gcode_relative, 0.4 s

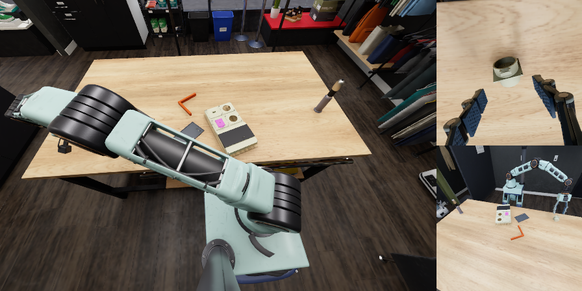R 389 613 870, 30 5 -95, -17 99 -1, 78. Base. Camera -14 129 1427, 50 -5 -87, -9 -100 0

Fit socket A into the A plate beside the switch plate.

G91 G1 X2.6 Y2.5 Z-0.2
